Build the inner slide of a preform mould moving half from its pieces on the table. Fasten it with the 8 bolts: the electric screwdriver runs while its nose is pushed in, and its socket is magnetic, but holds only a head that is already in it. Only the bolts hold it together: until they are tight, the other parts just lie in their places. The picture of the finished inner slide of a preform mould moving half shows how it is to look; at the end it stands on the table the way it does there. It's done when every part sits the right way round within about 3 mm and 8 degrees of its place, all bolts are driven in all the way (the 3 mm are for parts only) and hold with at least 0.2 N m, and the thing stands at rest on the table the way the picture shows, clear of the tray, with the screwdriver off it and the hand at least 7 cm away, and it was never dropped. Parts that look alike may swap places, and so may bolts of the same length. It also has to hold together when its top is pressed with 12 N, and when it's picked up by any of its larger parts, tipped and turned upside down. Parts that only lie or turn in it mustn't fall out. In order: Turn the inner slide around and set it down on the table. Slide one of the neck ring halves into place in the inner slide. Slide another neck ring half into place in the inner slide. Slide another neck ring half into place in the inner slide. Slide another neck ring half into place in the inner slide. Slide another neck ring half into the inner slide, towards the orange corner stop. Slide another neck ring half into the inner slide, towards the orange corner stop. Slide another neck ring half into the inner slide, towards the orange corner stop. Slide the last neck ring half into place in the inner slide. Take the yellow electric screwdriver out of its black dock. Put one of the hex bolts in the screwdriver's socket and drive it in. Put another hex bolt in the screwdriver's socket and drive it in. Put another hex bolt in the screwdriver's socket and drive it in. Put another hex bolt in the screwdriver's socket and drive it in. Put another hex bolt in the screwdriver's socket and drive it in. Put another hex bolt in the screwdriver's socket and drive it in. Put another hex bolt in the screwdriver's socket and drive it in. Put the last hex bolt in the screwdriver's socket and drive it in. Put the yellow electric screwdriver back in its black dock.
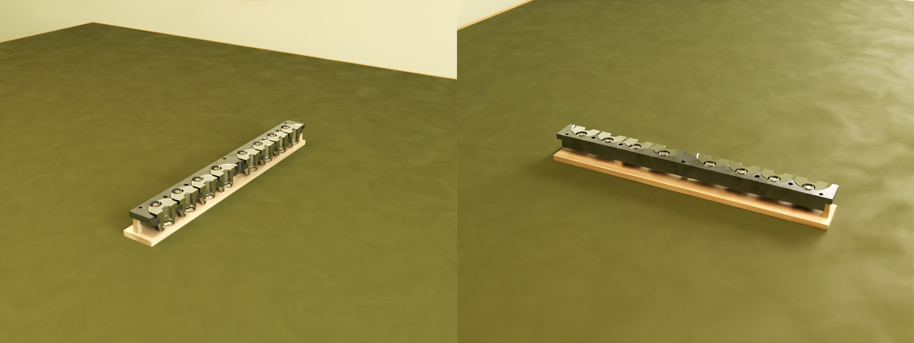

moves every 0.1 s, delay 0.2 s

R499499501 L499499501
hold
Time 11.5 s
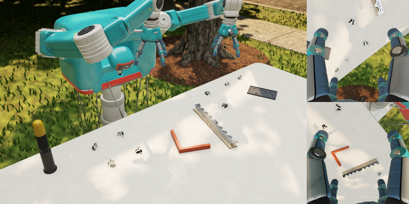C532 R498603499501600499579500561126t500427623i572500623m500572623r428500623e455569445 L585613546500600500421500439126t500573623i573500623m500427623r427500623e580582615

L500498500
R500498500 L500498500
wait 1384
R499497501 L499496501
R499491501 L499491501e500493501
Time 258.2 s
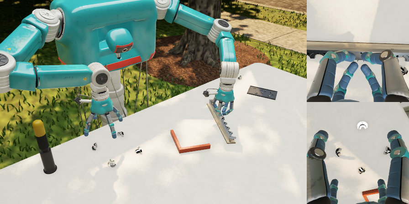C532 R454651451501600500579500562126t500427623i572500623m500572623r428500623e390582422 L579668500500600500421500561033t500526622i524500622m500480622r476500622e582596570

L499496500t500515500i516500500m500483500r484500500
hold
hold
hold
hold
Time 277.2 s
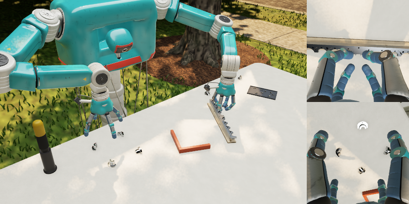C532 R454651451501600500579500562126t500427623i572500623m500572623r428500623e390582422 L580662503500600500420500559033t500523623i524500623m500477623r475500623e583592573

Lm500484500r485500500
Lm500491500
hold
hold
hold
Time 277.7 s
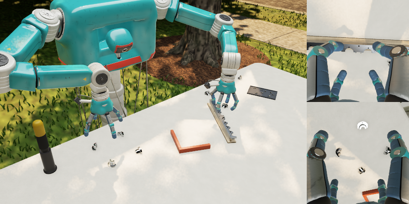C532 R454651451501600500579500562126t500427623i572500623m500572623r428500623e390582422 L579661502500600500420500559075t500544623i544500623m500456623r456500623e583592573

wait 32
L501502501500501500500
L501507502500503500500
L501508502500504500500
L501506501500503499500
L501504501
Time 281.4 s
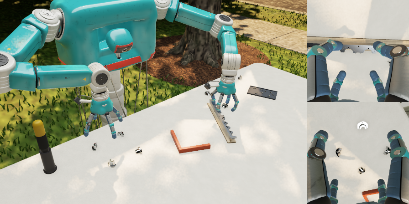C532 R454652451501600500579500562126t500427623i572500623m500572623r428500623e390582422 L580663503500600500421500562075t500544623i544500623m500456623r456500623e583593573

hold
hold
hold
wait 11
L500500501t500498500i498500500m500502500r502500500
L499507501t500490499i486500498m500514498r514500498
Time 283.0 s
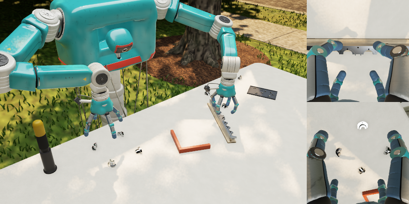C532 R454652451501600500579500562126t500427623i572500623m500572623r428500623e390582422 L580665503500600500422500563075t500544623i544500623m500456623r456500623e583593573

L499514501t500483497i476500495m500524495r524500495
L499517500t500475493i465500488m500535488r535500488
L499516500t500480494i474500491m500526491r526500491
L499514500t500507503i511500504m500489504r488500504
L499512501t500514505r479500508
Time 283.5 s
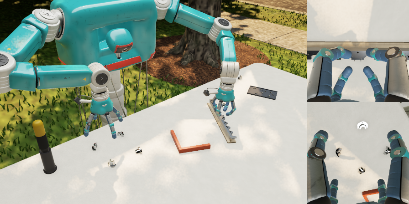C532 R454652451501600500579500562126t500427623i572500623m500572623r428500623e390582422 L580673503500600500422500563022t500521618i514500615m500486615r486500615e581597572

L499509501i521500508m500479508
L500508502i518500505
L500508501i520500507
Lt500496500i508500507m500505500r505500500
Li506500507r505500500
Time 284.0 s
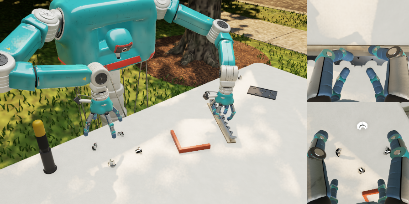C532 R454651451501600499579500562126t500427623i572500623m500572623r428500623e390582422 L580675503500600499423501563055t500535623i520500616m500466623r466500623e581599572

L500507502
Lt500496500i506500507m500505500r505500500
Lt500496501m500505500r505500500
Li506500507m500505500
Lt500496500m500505500r505500500
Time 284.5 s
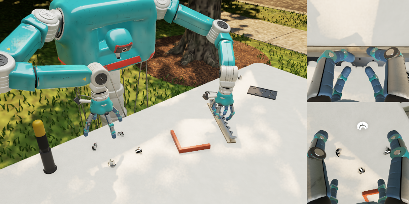C532 R454651451501600500579500562126t500427623i572500623m500572623r428500623e390582422 L580675502500600498423501563042t500529623i516500617m500473623r472500623e581599571

Lt500494500i506500506m500505500r505500500
Lt500494500i506500506m500505500r505500500
Lt500495500i505500506m500505500r501500500
Lt500495500m500505500
Lt500500499m500505500
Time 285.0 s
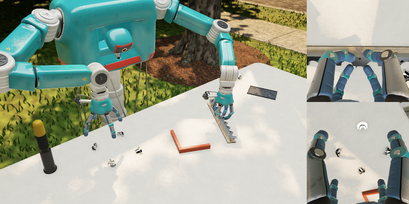C532 R454651451501600500579500562126t500427623i572500623m500572623r428500623e390582422 L580675502500600498423501563029t500522624i516500618m500480623r475500624e581599571

Li504500505m500500499
Lm500500499r501500499
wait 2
Lt500501500
hold
Lt500497499i504500504m500505498r507500498
Lt500494498i501500503m500508497r510500497
Lm500508497
L502506505i501500503
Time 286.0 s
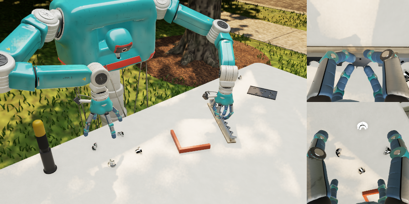C532 R454651451501600500579500562126t500427623i572500623m500572623r428500623e390582422 L579675502500600498423501563026t500522622i515500618m500483622r474500623e581599571

hold
Lm500502499
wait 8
L502505504
L502501504
L502496504i502500503r508500497
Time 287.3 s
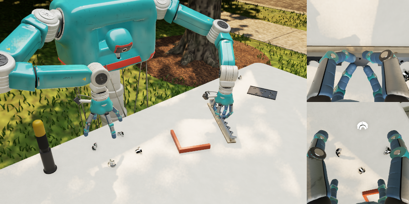C532 R454651451501600500579500562126t500427623i572500623m500572623r428500623e390582422 L580675502500600499423501563020t500520622i515500618m500487621r475500623e581599571

L502490504t500501500i505500503m500497500r501500499
L501483503501500500500t500506502i508500503m500491502r496500501
L500477502t500517502i519500503m500478503r484500502
L499478501t500507501i509500502m500488502r493500502
L500484500t500511500i513500501m500485501r488500501
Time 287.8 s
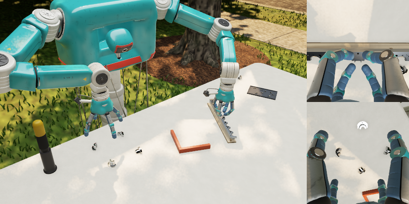C532 R454651451501600500579500562126t500427623i572500623m500572623r428500623e390582422 L580668503500600500423500563039t500528623i526500623m500475623r474500623e582595572

L500491501t500514500i516500500m500483500r484500500
L500495501t500515500
hold
hold
hold
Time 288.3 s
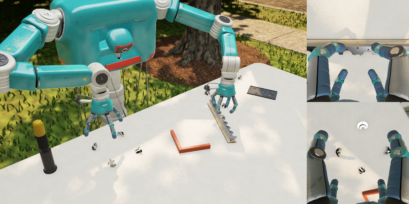C532 R454651451501600500579500562126t500427623i572500623m500572623r428500623e390582422 L580665503500600500423500563072t500543623i542500623m500458623r458500623e583593573

hold
Li501500500
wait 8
L499500501t500499500i499500500m500501500r501500500
L500507501t500492499i488500499m500512499r512500499
L500514501t500484497i477500495m500523495r522500495
L500517501t500476493i467500489m500533489r533500489
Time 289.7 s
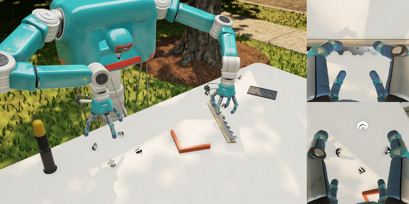C532 R454651451501600500579500562126t500427623i572500623m500572623r428500623e390582422 L580666503500600500423500563072t500543623i543500623m500458623r458500623e582594573

L500517500t500478494i472500490m500528490r528500490
L500515500t500505503i510500504m500490504r490500504
L500513501i519500508r481500508
L500510501t500514505
L498512503t500513504i514500504m500490502
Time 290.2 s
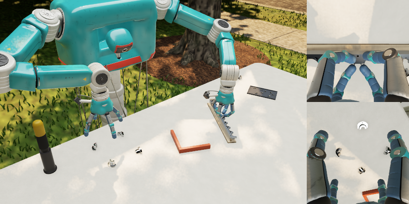C532 R454651451501600500579500562126t500427623i572500623m500572623r428500623e390582422 L581674503500600500423500563035t500524619i522500620m500475621r475500621e581598571

Lt500515505i515500504
Lt500504505i504500504m500505500r505500500
L497512503t500503504i502500504r505500500
Lt500502504
Lt500501503i500500503m500505500r505500500
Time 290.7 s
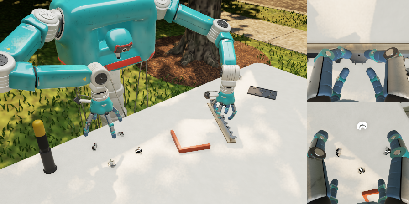C532 R454651451501600499579500562126t500427623i572500623m500572623r428500623e390582422 L581674503500600500422500563042t500524620i524500621m500469623r469500623e581598571

Lt500500502i500500502m500505500r505500500
Lt500496500i502500504m500505500r505500500
Lt500495500m500505500r505500500
L501508507m500505500r502500500
Lt500501500m500505500r500500499
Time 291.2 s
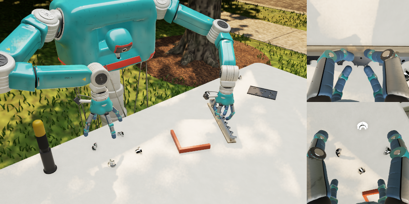C532 R454651451501600500579500562126t500427623i572500623m500572623r428500623e390582422 L580675502500600498423501563034t500523623i518500618m500475623r474500623e581599571

L501509507m500506500
Li508500505m500506500
Lm500506500
Lm500506500r499500501
Lm500506500
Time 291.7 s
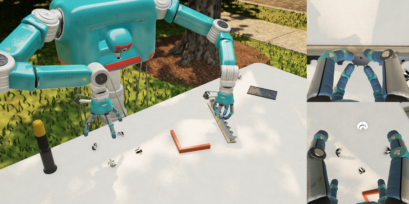C532 R454651451501600500579500562126t500427623i572500623m500572623r428500623e390582422 L580675502500600498423501563028t500524623i519500619m500483624r474500622e581599571

Lm500506500
Lm500506500
Lt500497499i504500503m500505497r505500498
Lt500488495i491500498m500518489r519500492
Lt500482491i483500493m500526481r526500487
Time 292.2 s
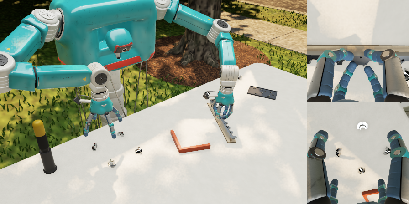C532 R454651451501600500579500562126t500427623i572500623m500572623r428500623e390582422 L580675502500600498423501563023t500524623i519500619m500488624r474500623e581598571

Lt500488495i490500498m500519489r517500493
Lt500494498i501500502m500511494r508500498
Lt500497500i511500506m500507497r503500500
L501507506
L501502506m500508496r504500499
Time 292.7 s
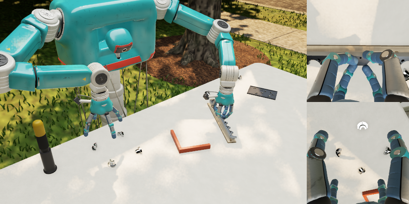C532 R454651451501600500579500562126t500427623i572500623m500572623r428500623e390582422 L580675502500600499422501563019t500521622i511500617m500489623r479500621e581599571

L501497506t500497499i505500503m500506497r503500499
L501491505t500499500i500500501m500502499r501500500
L501485505t500501500i496500498m500500499r498500500
L500478503t500503501i497500498m500498500r496500501
L500477500t500506500i505500501m500488501r494500501
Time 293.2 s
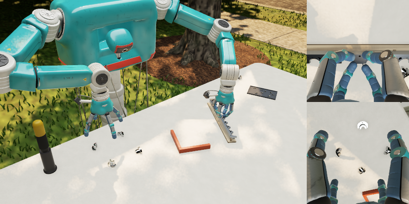C532 R454651451501600500579500562126t500427623i572500623m500572623r428500623e390582422 L580672503500600500422500563017t500520622i515500619m500490622r480500621e582597572

L500483499t500514501i517500504m500478501r485500502
L499491501t500521500i527500504m500471500r478500501
L499495501t500519500i526500503m500474500r479500501
Lt500512500r488500500
hold
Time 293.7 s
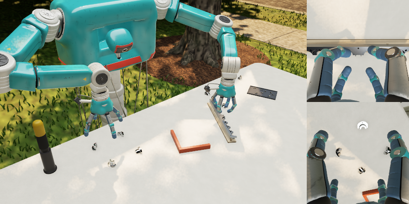C532 R454651451501600500579500562126t500427623i572500623m500572623r428500623e390582422 L580665503500600500423500563063t500540623i534500623m500464623r461500623e583593573

Li505500500
Lr499500500
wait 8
L500499501t500498500i498500500m500502500r502500500
L500503501t500496500i494500500m500506500r506500500
L500510501t500487498i482500497m500518497r518500497
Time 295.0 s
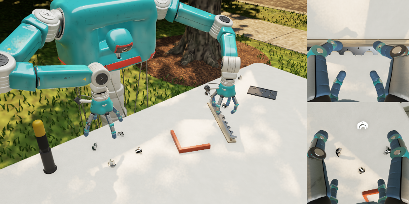C532 R454651451501600500579500562126t500427623i572500623m500572623r428500623e390582422 L581666503500600500423500563075t500544623i544500623m500456623r456500623e583593573

L500514502t500480496i472500493m500528493r528500493
L500515502t500474492i465500487m500534487r535500487
L500515501t500502501i505500502m500495502r495500502
L500514501t500508504i513500506m500487506r487500506
L500512501t500514505i520500508m500480508r480500508
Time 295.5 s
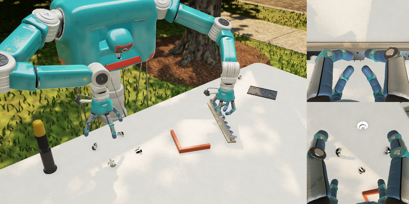C532 R454651451501600500579500562126t500427623i572500623m500572623r428500623e390582422 L581673504500600500423500563022t500521618i514500616m500485615r486500616e581597572

L499510501500499500500i513500504
L500510502t500502500i515500505r495500500
Lt500498500i511500506m500502500r503500500
Lt500495500i505500506m500505500r506500500
Lt500495500r505500500
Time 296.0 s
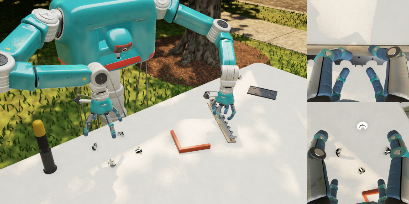C532 R454651451501600499579500562126t500427623i572500623m500572623r428500623e390582422 L581675503500600499422501563055t500534623i522500617m500466623r466500623e581598572

Lt500495500i504500506m500505500r506500500
Lt500495500m500505500r506500500
Lt500495500i505500506m500505500r506500500
Lt500495500i504500506m500505500r506500500
Lt500495500m500505500r506500500
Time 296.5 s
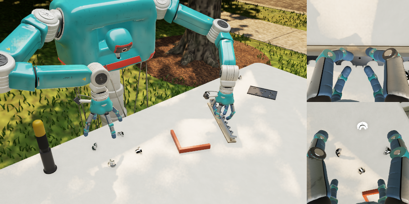C532 R454651451501600500579500562126t500427623i572500623m500572623r428500623e390582422 L580675503499600498422501563038t500526623i519500618m500474623r476500624e581598572

Lt500495500i504500505m500505500r501500499
Lt500499500m500505500
Li503500505m500505500
Lm500506500
L502509505m500506500
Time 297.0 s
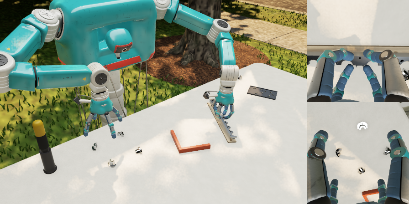C532 R454651451501600500579500562126t500427623i572500623m500572623r428500623e390582422 L580675503499600498422501563030t500523624i519500618m500480623r476500623e581598572

Lm500506500r501500500
Lm500506500
Li508500505m500506500
Lt500493497i500500502m500510495r510500496
hold
Lt500493498i499500502
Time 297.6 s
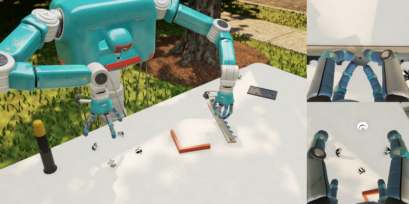C532 R454651451501600500579500562126t500427623i572500623m500572623r428500623e390582422 L580675503500600498422501563023t500523623i518500619m500486624r475500623e581598572

Lr507500498
hold
hold
Lt500495498
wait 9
L502504505
L502498505t500496498i500500501m500506497r505500498
L501492505t500499500m500502500r501500500
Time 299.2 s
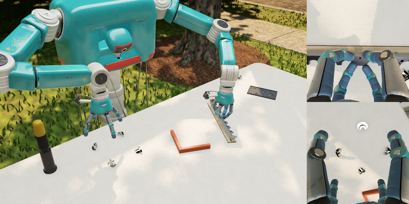C532 R454651451501600500579500562126t500427623i572500623m500572623r428500623e390582422 L580675503500600498422501563018t500520623i518500619m500488622r479500622e581598572

L501485504t500502501i500500499m500499500r498500500
L500479503t500503501i502500499m500498500r496500501
L499478501t500505500i507500501m500488500r494500501
L500483500t500513500i517500503m500479500r486500501
L501489500t500520500i525500504m500473501r479500501
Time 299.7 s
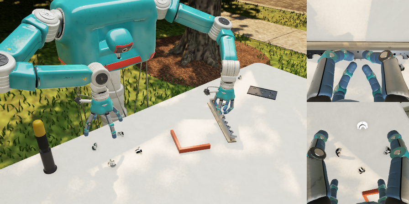C532 R454651451501600500579500562126t500427623i572500623m500572623r428500623e390582422 L580667504500600500422500563025t500523623i521500620m500484622r477500622e582594573

Lt500520501i524500503m500475501r480500501
Li515500501r487500500
Li505500500
Li501500500
Lr499500500
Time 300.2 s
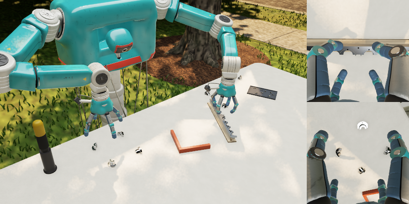C532 R454651450501600500579500562126t500427623i572500623m500572623r428500623e390582422 L581665504500600500422500563073t500544624i545500623m500457624r457500623e583593573

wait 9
L499500501t500497500i496500500m500503500r503500500
L500506501t500492499i489500499m500511499r511500499
L500512501t500485497i479500496m500522496r521500496
L500515502t500476493i468500490m500532489r532500490
L500516502t500477493i471500489m500530489r530500489
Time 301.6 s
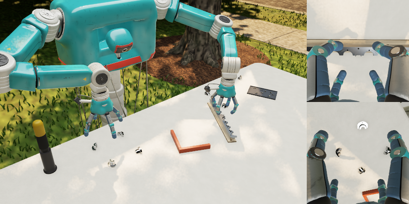C532 R454651451501600500579500562126t500427623i572500623m500572623r428500623e390582422 L581667504500600500422500563065t500540623i539500623m500461623r461500623e582594573

L500515501t500506502i509500503m500490503r491500503
L500514501t500513505i518500507m500481507r481500507
L500510501
L499509502i516500505r490500502
L499509502i519500506
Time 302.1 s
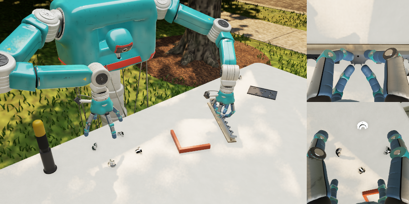C532 R454651451501600500579500562126t500427623i572500623m500572623r428500623e390582422 L581675504500600500422500563046t500532622i521500618m500472622r471500622e581598572

L499508502501500500500t500495500i508500507m500504500r505500500
Li506500507r505500500
Lt500495500
Lt500495500i506500506m500504500r505500500
L501508504t500495500i506500506m500504500r505500500
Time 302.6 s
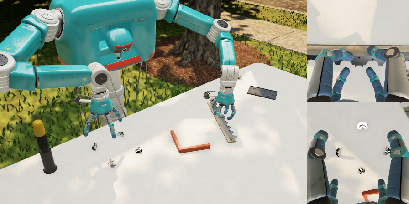C532 R454651451501600500579500562126t500427623i572500623m500572623r428500623e390582422 L581675503500600498422501563047t500530623i518500617m500469623r470500623e581598572

Lt500495500m500504500
Lt500495500m500504500r505500500
Lt500495500m500504500r505500500
Lt500499500i506500507m500504500r505500500
Li509500507m500504501r505500500
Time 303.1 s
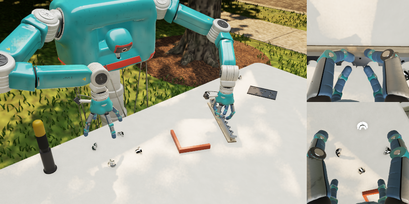C532 R454651451501600500579500562126t500427623i572500623m500572623r428500623e390582422 L580675503500600498422501563036t500524623i517500617m500475623r475500623e581598572

Lt500500499i511500506m500504500r506500499
Lm500505500r501500499
Lm500506500r501500499
Lm500505500
L501508504m500503500
